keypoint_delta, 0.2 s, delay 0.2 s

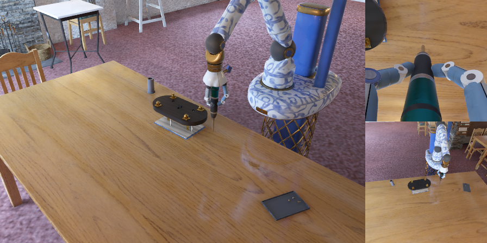R 130 672 1189, 5 100 3, 29 1 -96, 22, tips 0 -26 145, 15 7 145, -12 6 145. Base. Camera 933, 0 54 84, 100 0 0

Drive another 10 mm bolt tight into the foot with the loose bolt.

R566516433503501485497500515t499533480i474479478m525476476
